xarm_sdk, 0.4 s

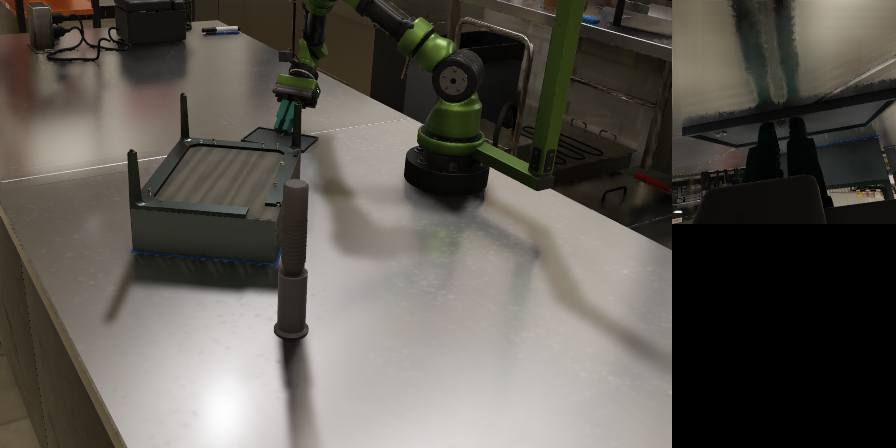R 188 -351 22, 59 44 -68, -60 80 0, 11. Camera 977 1098 604, -49 -75 -44, -85 52 5
arm.set_servo_cartesian([188.0, -351.4, 21.5, -179.9, 47.3, -142.9])
arm.set_gripper_position(96)

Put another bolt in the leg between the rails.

arm.set_servo_cartesian([183.6, -354.7, 20.5, -179.9, 47.2, -142.8])
